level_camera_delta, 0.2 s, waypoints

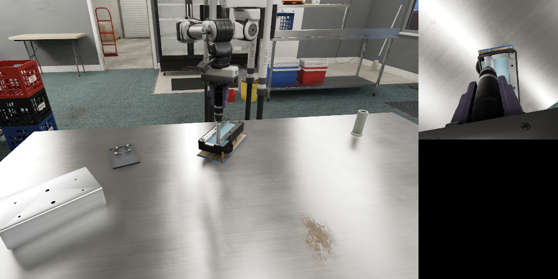R 31 293 813, -1 100 0, -91 -1 42, 31. Base. Camera 520, 0 47 88, 100 1 0

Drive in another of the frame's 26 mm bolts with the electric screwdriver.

R499504500500500501469
